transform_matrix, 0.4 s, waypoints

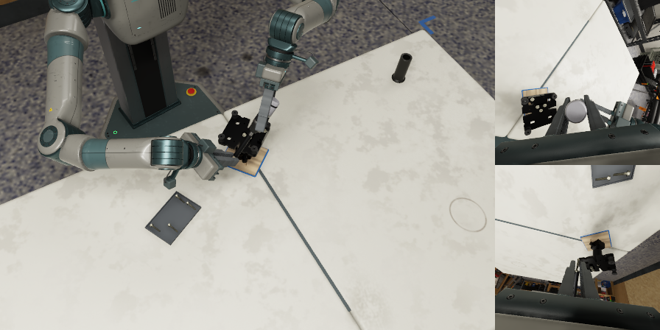R 699 -108 951, 0 68 -73, -100 0 0, 12. L 706 -12 1045, 29 -46 -84, 53 -65 54, 33. Base. Camera 1322 -527 2128, -42 32 -85, 59 81 1
right matrix: 0.000 -1.000 -0.002 0.699 -0.729 -0.002 0.684 -0.108 -0.684 0.002 -0.729 0.951; gripper: 0.012
left matrix: 0.796 0.533 0.288 0.706 0.603 -0.650 -0.463 -0.012 -0.060 0.542 -0.839 1.045; gripper: 0.033
base: 0.000 0.000 0.000

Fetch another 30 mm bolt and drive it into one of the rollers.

right matrix: 0.066 -0.998 -0.007 0.698 -0.748 -0.055 0.661 -0.129 -0.660 -0.038 -0.750 0.930
left matrix: 0.832 0.474 0.287 0.702 0.554 -0.720 -0.417 -0.002 0.009 0.506 -0.862 1.059; gripper: 0.018
